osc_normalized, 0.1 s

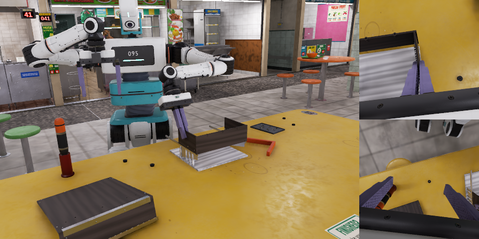R 422 -129 279, 0 0 -100, 0 100 0, 128. L 551 189 115, 46 19 -87, 38 -92 0, 4. Base. Camera 1604 45 500, -95 11 -29, 13 99 -4

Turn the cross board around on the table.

[0.000, 0.000, 0.000, 0.000, 0.000, 0.000, -1.00, 0.024, 0.041, -0.001, 0.002, 0.005, 0.105, 1.00, 0.000, 0.000, 0.000]
